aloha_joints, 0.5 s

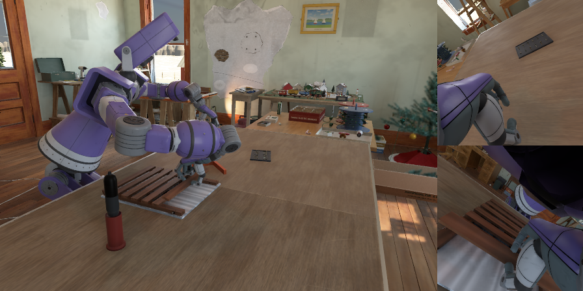R joints 95 69 -69 92 118 -113 -122, 363 -340 806, -15 8 -98, -85 49 17, 11, tips 17 28 107, 18 64 108, 7 45 63, -10 44 55. L joints 85 73 -52 129 60 -76 52, 464 255 842, -12 -3 -99, -99 3 12, 15, tips 17 -26 107, 17 -68 108, 6 -44 74, -10 -40 66. Torso joints 307. Base. Camera 369 -1301 1237, 9 95 -29, 100 -9 2
[1.487, 1.280, -0.904, 2.255, 1.042, -1.334, 0.907, 0.16, 0.017, -0.026, 0.107, 0.017, -0.068, 0.108, 0.006, -0.044, 0.074, -0.010, -0.040, 0.066, 1.655, 1.198, -1.196, 1.601, 2.057, -1.969, -2.132, 0.12, 0.017, 0.028, 0.107, 0.018, 0.064, 0.108, 0.007, 0.045, 0.063, -0.010, 0.044, 0.055, 0.307, 0.000, 0.000, 0.000]

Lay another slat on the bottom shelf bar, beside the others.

[1.487, 1.280, -0.904, 2.255, 1.042, -1.335, 0.907, 0.16, 0.017, -0.026, 0.107, 0.018, -0.068, 0.108, 0.006, -0.044, 0.073, -0.010, -0.040, 0.066, 1.644, 1.203, -1.196, 1.613, 2.037, -1.946, -2.138, 0.00, 0.017, 0.033, 0.105, 0.019, 0.057, 0.104, 0.007, 0.045, 0.063, -0.010, 0.043, 0.056, 0.307, 0.000, 0.000, 0.000]
